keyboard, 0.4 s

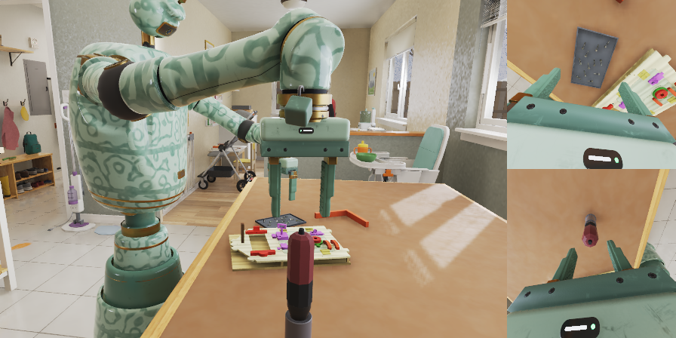R 65 143 435, 0 100 0, -100 0 -2, 56. L 95 301 1074, -1 100 0, 49 0 -87, 108. Base. Camera 410, 0 20 98, 100 0 0

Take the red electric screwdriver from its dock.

R> d1 f7 s2 q5
